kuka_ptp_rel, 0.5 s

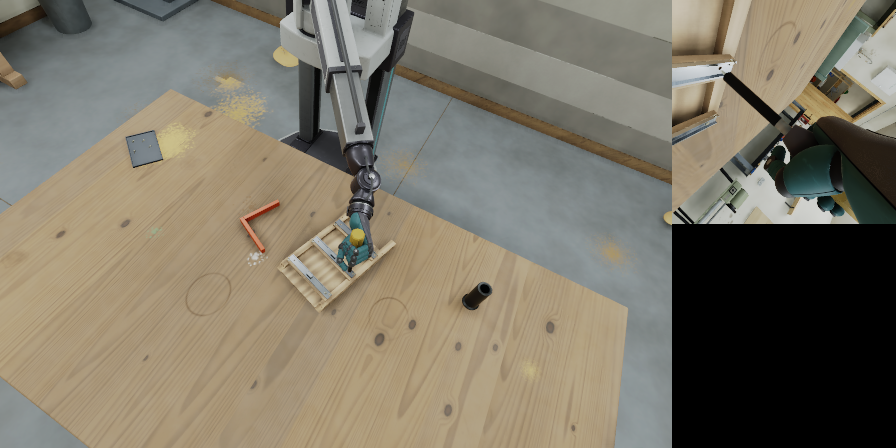R joints -41 74 196 -98 -22 8, 753 473 151, 95 -30 -12, 27 94 -20, 0, tips 36 64 102, 19 31 74, 6 29 74, -8 26 68, -20 27 68. Torso joints 660. Base. Camera 1121 610 943, -50 -21 -84, -49 87 7

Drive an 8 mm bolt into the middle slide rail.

PTP_REL {A1 -0.09, A2 -0.08, A3 0.7, A4 -0.15, A5 -0.10, A6 0.19}
SET_index({index_x 0.0, index_y 0.0, index_z 1.0})
SET_middle({middle_x -0.1, middle_y -1.2, middle_z -1.0})
SET_ring({ring_x 0.0, ring_y -1.1, ring_z -0.2})
SET_little({little_x -0.1, little_y 0.0, little_z 1.0})
